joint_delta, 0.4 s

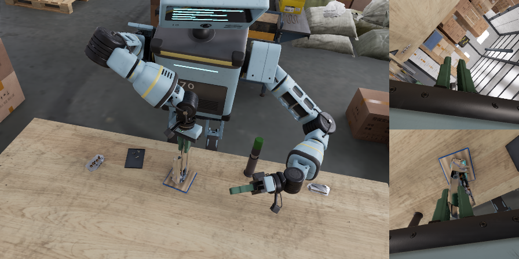R joints 139 5 -118 112 110 -58 -69, 360 11 208, 0 0 -100, -30 -95 0, 14. L joints 46 57 -37 99 144 -41 33, 513 215 211, 37 -93 -10, 50 11 86, 13. Torso joints 450. Base. Camera 1119 129 1007, -73 -8 -67, -18 98 8

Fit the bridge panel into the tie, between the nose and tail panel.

R483493487499479513511494 L499499500499500499498500
